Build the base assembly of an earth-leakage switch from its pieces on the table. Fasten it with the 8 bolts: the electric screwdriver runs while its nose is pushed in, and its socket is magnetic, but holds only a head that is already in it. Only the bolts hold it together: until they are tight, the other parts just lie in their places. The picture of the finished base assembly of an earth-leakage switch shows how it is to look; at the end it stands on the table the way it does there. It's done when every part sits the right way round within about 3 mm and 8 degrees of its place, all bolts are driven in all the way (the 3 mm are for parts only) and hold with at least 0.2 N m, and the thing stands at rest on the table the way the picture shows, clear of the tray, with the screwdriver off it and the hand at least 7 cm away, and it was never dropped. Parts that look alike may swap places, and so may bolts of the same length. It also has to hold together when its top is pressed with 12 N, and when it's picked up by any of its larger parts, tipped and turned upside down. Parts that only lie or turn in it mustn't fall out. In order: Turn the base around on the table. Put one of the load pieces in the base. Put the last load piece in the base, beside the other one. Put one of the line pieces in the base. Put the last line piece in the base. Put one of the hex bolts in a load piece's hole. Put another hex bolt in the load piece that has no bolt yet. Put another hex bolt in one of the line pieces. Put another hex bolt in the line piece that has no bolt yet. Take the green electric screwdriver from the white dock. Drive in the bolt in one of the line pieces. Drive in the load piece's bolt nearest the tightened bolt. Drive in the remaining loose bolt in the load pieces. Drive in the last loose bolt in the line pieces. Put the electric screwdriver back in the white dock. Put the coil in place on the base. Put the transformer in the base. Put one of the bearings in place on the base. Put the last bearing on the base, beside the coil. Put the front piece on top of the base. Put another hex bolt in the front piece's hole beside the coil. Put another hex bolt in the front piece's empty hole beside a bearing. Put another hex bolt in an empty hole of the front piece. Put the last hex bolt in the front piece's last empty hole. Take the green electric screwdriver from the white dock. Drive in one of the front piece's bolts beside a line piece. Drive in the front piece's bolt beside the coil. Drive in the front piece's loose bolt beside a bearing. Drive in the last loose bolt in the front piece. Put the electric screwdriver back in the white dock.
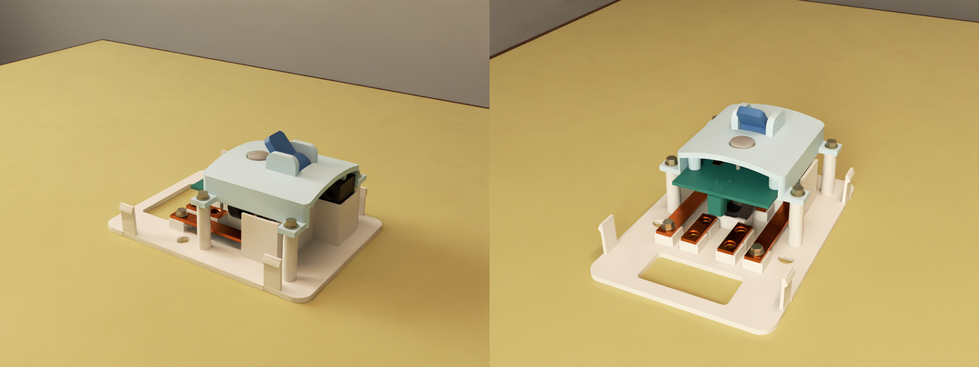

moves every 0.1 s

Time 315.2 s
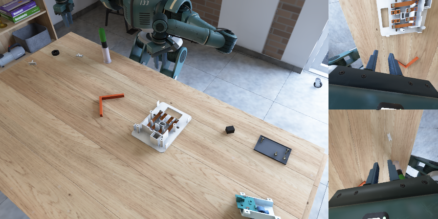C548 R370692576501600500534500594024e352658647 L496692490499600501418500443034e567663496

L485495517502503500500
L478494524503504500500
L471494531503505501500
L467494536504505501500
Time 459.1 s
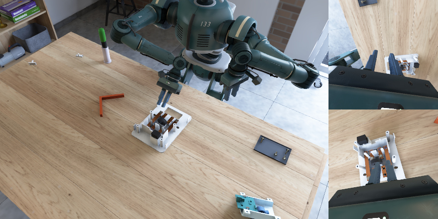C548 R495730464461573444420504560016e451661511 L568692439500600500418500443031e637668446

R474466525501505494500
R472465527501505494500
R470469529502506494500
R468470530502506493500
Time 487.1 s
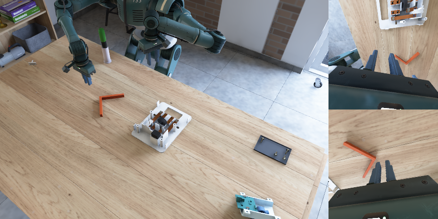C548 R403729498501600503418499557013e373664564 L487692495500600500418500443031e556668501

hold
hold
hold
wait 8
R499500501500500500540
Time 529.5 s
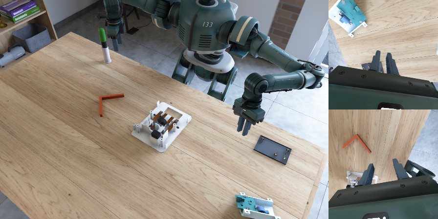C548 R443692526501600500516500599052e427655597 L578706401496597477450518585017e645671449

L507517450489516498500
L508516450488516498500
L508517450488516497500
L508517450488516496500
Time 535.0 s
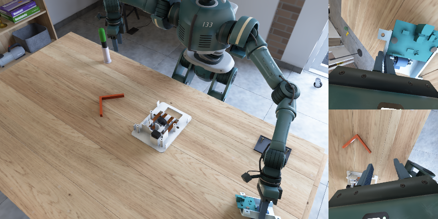C548 R443693526501600500516500599060e427655597 L588736334487578438518563576006e622685437

R504501495499499496500 L500497500
R508502489498497492500 L499491501
R513504482497495487500 L498483502500501501500
R518505475496494482500 L495476506500501503500
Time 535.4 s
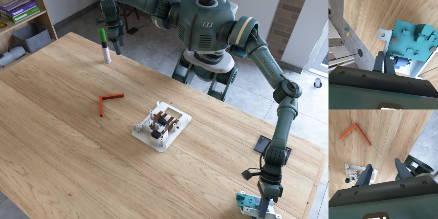C548 R447694520515599497511501599062e426654594 L587732335485577438518563575006e624684437

R523506469494493477500 L490472512501502504500
R526505465492492474500 L483470521502504506500
R526504464491492473500 L477471529502506509500
R526504463490492473500e495505476 L472475535502507511500
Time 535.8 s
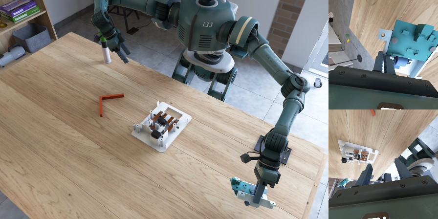C548 R458696506551586492501509600062e423656586 L580720344474576441516564575006e631680441

R526503463489492473500 L469478539503508513500
R526503462488493473500 L466481541503508513500
R525502462488494473500 L466482542503509513500
R524502463487495473500 L465483543504509514500
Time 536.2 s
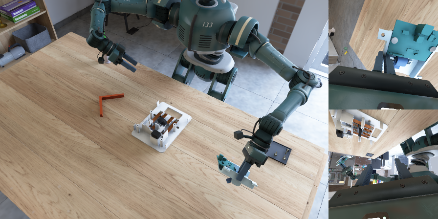C548 R469697490581557487498525597062e422661573 L566713361453572448513564576006e640677446

R524501463486496473500 L466483543504509514500
R524501463486497473500 L465484543504509514500
R523501464486497474500 L465484543504509514500
R520501469488498477500 L466484544504509513500
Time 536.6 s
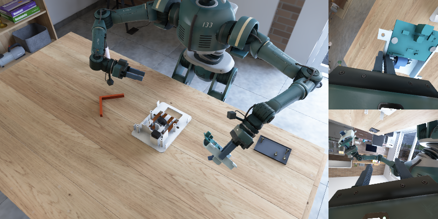C548 R479697474597520484506543590062e423673559 L551706379434563459511562578006e645676449

R516501475490499480500 L466484544504509513500
R511500482492500486500 L466485544504509514500
R507500488495500491500 L466485543504509514500
R504500494497500495500 L467486544504509513500
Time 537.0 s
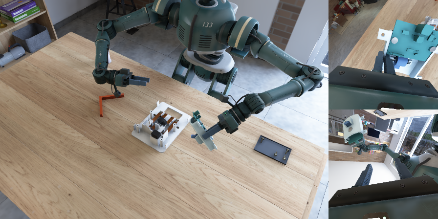C548 R483697467599500484514549586062e426683550 L537700398419551471509560580006e646675451

R501500498 L467486545504510513500e498500498
L467487546505510513500
L467486546505509513500
L467488547505509513500
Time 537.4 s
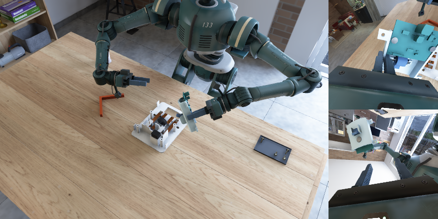C548 R483697467599499483515550585062e427684550 L523695417408536486509556582006e645677450

L467488546504510513500
L467489546504510513500
L467490545504510513500
L468492545505510512500
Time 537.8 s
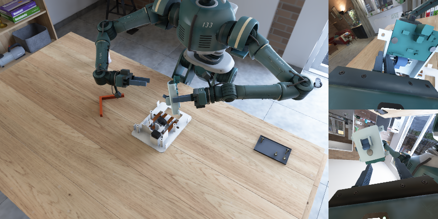C548 R483697467599499483515550585062e427684550 L509691436402518501511554584006e638683446

L469492544505510512500
L473494540504509511500
L478496533503507509500
L484497524503505506500
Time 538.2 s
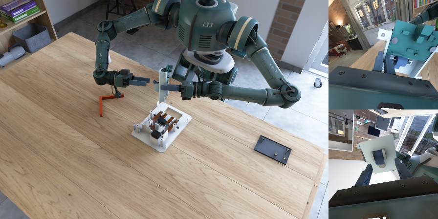C548 R483697467599499483515550585062e427684550 L498688451401503513513551585006e628692442

L490498516502504504500
L495499508
L498499503501501501500
hold
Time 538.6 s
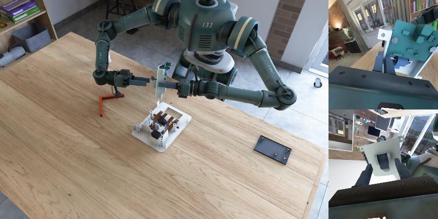C548 R483697467599499483515550585062e427684550 L496688454401501516514550585006e624695441

hold
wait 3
R501500500
R504500499
R507500499500499501500e501495496
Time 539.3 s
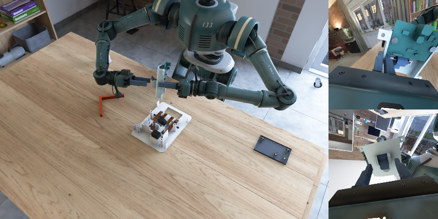C548 R484697467599499483515550586062e427684550 L496688454401501516514550585006e624695442

R511499498500498502500
R513499497500497502500
R513501497
R512500498
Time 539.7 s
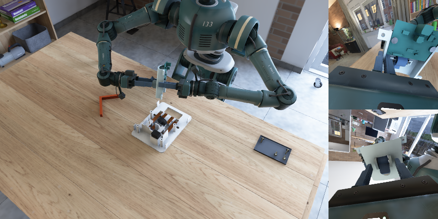C548 R489697466599501487511550586062e428683546 L496688454401501516514550585006e624695442

R510500499
R508500499
R506500499
R504500500
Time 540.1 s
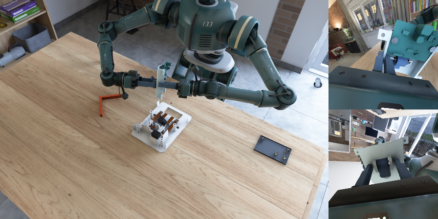C548 R492697465599501487511550586062e428683546 L496688454401501516514550585006e624695442

hold
hold
R500500500500500500460
R500500500500500500460
R500500500500500500460
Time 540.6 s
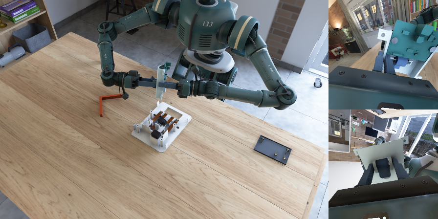C548 R492697466599501487511550586048e428683546 L496688454401501516514550585006e624695442

R500500500500500500460
R500500500500500500490
R500500500500500500490
R500500500500500500490
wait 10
L500500501500500500515
L500500501500500500509
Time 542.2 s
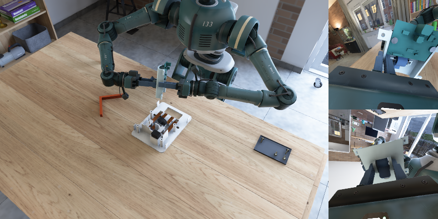C548 R492698466599501487511550586046e428683546 L496688454401501516514550585006e624695442

hold
hold
hold
hold
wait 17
